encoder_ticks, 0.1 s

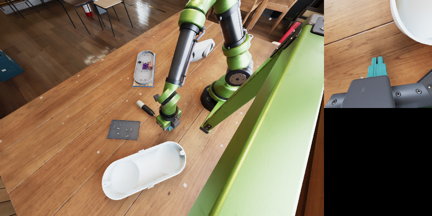R joints -16 35 61 127 -51 48 -83, 100 306 37, -10 3 -99, 13 99 1, 2. Camera 21 451 527, 30 -36 -88, -77 -64 0
1871,2444,2746,3497,1465,2595,1109,2

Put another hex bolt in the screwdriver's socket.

1853,2458,2739,3506,1440,2599,1075,0
